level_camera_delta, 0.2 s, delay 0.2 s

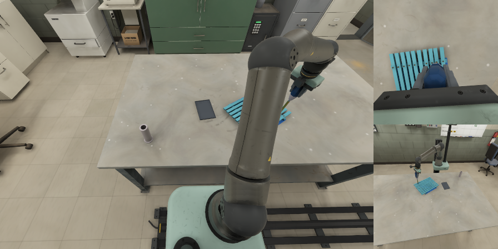R 539 493 541, 22 97 13, 50 0 -86, 33. Base. Camera 674, 0 82 57, 100 0 0

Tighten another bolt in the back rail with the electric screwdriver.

R500502499500500500490
